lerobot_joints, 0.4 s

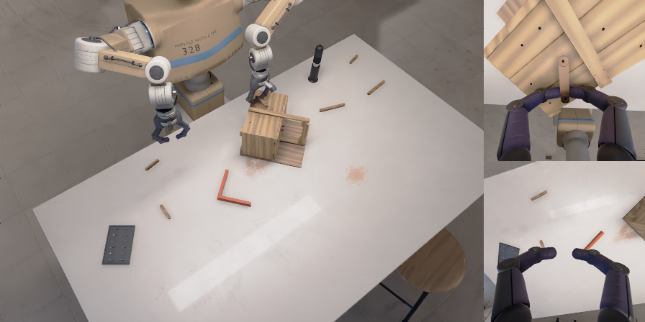R joints 138 39 -127 105 -76 32 75, 387 -326 1010, 1 1 -100, 28 96 1, 22, tips 0 -19 130, 0 19 131. L joints 124 1 -119 103 -56 24 -72, 359 77 923, 2 0 -100, 11 -99 0, 8, tips 0 13 130, 0 -11 130. Torso joints 455. Base. Camera 1191 -621 2135, -44 33 -84, 59 81 0
{"right_j1.pos": 138.1, "right_j2.pos": 38.8, "right_j3.pos": -126.9, "right_j4.pos": 104.7, "right_j5.pos": -76.3, "right_j6.pos": 31.9, "right_j7.pos": 74.5, "right_grip.pos": 17, "right_thumb_x.pos": 0.0, "right_thumb_y.pos": -19.5, "right_thumb_z.pos": 130.0, "right_index_x.pos": 0.0, "right_index_y.pos": 19.1, "right_index_z.pos": 130.6, "left_j1.pos": 124.4, "left_j2.pos": 0.9, "left_j3.pos": -118.7, "left_j4.pos": 103.0, "left_j5.pos": -55.5, "left_j6.pos": 24.1, "left_j7.pos": -72.2, "left_grip.pos": 6, "left_thumb_x.pos": 0.0, "left_thumb_y.pos": 13.3, "left_thumb_z.pos": 129.6, "left_index_x.pos": 0.0, "left_index_y.pos": -11.2, "left_index_z.pos": 130.3, "t1.pos": 454.7, "forward.pos": 0.0, "left.pos": 0.0, "turn_left.pos": 0.0}

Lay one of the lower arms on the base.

{"right_j1.pos": 138.1, "right_j2.pos": 38.8, "right_j3.pos": -126.8, "right_j4.pos": 104.8, "right_j5.pos": -76.3, "right_j6.pos": 31.8, "right_j7.pos": 74.6, "right_grip.pos": 17, "right_thumb_x.pos": 0.0, "right_thumb_y.pos": -19.5, "right_thumb_z.pos": 130.0, "right_index_x.pos": 0.0, "right_index_y.pos": 19.0, "right_index_z.pos": 130.5, "left_j1.pos": 123.9, "left_j2.pos": 1.0, "left_j3.pos": -118.9, "left_j4.pos": 103.3, "left_j5.pos": -55.2, "left_j6.pos": 23.2, "left_j7.pos": -72.1, "left_grip.pos": 11, "left_thumb_x.pos": 0.0, "left_thumb_y.pos": 16.8, "left_thumb_z.pos": 129.3, "left_index_x.pos": 0.0, "left_index_y.pos": -14.5, "left_index_z.pos": 130.6, "t1.pos": 454.7, "forward.pos": 0.0, "left.pos": 0.0, "turn_left.pos": 0.0}
